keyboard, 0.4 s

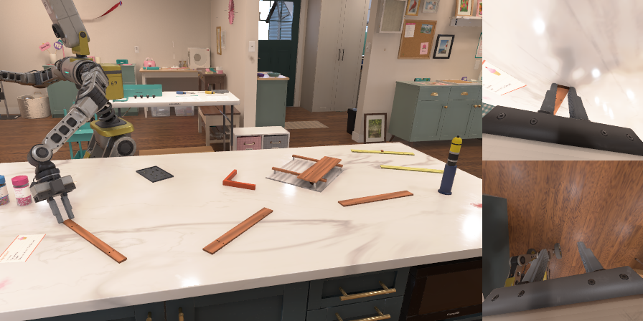R -1252 415 1777, 0 100 0, -61 0 79, 57. L -534 543 955, 41 85 -33, 63 0 77, 22. Base. Camera 559, 1 34 94, 100 -2 0

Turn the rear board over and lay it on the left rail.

L> d2 r9 w8 q5 j1 x9
